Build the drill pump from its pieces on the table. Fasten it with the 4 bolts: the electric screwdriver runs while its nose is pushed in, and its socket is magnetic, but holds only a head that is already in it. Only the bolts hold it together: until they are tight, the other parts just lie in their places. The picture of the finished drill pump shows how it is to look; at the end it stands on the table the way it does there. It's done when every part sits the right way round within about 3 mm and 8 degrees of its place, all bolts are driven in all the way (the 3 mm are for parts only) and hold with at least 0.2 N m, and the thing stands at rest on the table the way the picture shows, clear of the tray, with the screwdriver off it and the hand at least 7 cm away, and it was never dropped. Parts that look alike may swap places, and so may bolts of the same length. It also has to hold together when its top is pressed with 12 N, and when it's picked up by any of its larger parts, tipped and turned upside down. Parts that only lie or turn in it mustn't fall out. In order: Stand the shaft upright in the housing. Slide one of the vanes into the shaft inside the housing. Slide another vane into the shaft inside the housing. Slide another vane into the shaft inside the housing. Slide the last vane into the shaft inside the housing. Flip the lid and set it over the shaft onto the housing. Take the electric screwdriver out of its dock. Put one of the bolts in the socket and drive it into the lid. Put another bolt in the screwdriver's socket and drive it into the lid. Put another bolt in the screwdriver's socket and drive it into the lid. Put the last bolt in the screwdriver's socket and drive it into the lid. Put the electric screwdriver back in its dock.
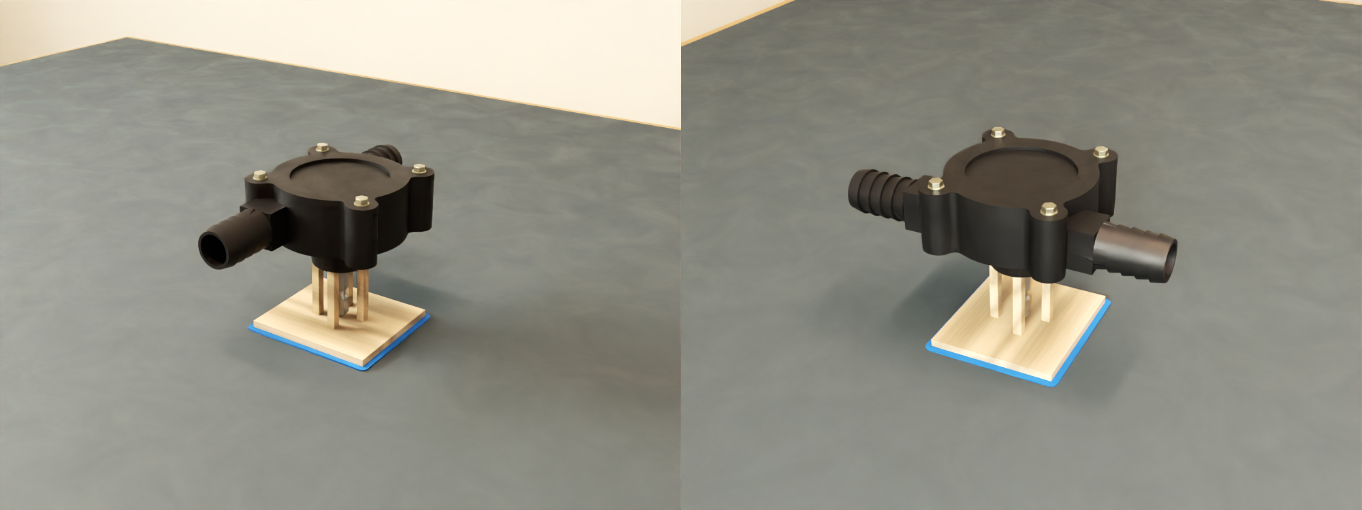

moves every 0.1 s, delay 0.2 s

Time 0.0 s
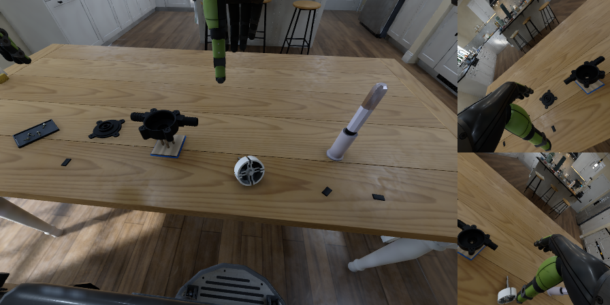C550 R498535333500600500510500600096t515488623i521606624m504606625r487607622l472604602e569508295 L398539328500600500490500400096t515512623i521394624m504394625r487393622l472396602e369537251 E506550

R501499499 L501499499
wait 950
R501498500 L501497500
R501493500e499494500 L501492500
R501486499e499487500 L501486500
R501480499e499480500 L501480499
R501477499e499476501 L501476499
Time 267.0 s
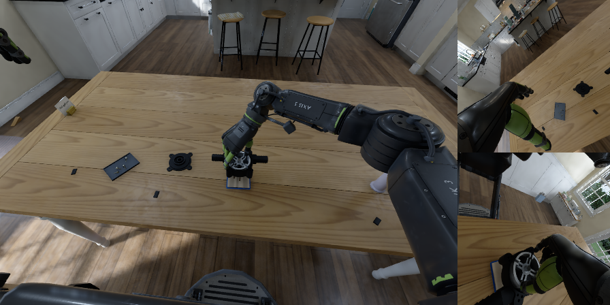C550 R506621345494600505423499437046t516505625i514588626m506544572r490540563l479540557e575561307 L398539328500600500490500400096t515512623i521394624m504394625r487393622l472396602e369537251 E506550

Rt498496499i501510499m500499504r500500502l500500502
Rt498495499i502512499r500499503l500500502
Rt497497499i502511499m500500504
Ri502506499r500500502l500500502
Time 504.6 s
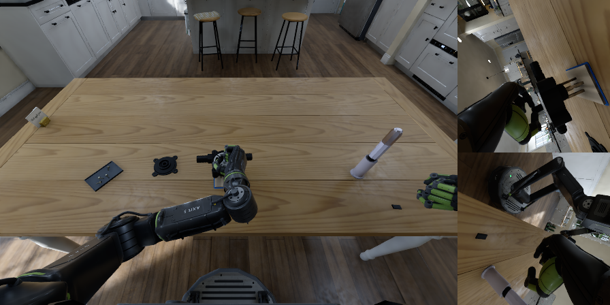C550 R632614317456554571431530434010t518529606i518565608m506543574r490541566l479539559e633553240 L492618345432534565431500427002t518465606i519441608m507455563r490457556l478458551e436617282 E500550

hold
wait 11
Lt501495498i500504498
hold
hold
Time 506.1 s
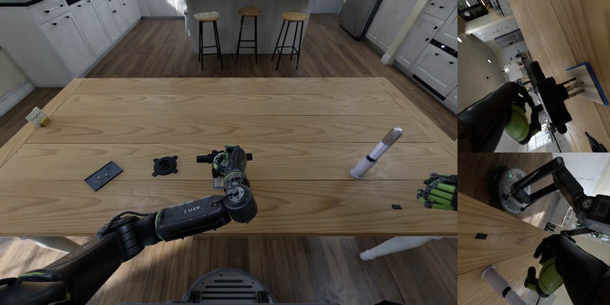C550 R632614317456554571431530434010t518529606i518565608m506543574r490541566l479539559e633553240 L492618345432534565431500427002t518465606i519440608m507455563r490457556l478458551e436617282 E500550

hold
hold
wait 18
L499499499500500501500
L499501499500500503500
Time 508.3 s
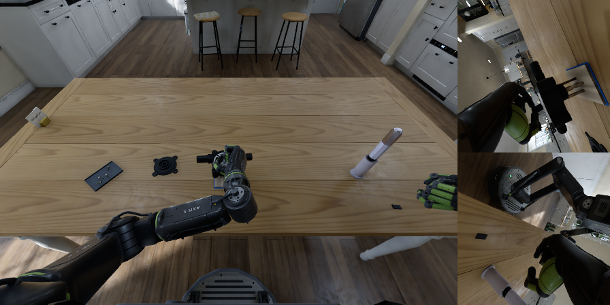C550 R632614317456554571431530434010t518529606i518565608m506543574r490541566l479539559e633553240 L492618345432534565431500427002t518465606i518440608m507455563r490457556l478458551e436617282 E500550

L500503499499500505500
L499504499
L499504499
L498505499
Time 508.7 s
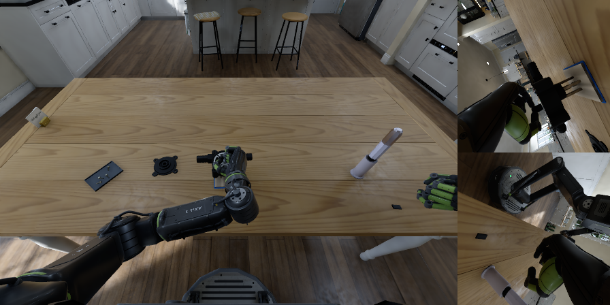C550 R632614317456554571431530434010t518529606i518565608m506543574r490541566l479539559e633553240 L492619345430531564431496427002t518465606i518440608m507455563r490457556l478458551e437617282 E500550

L498505499
L499503499
hold
L499499498
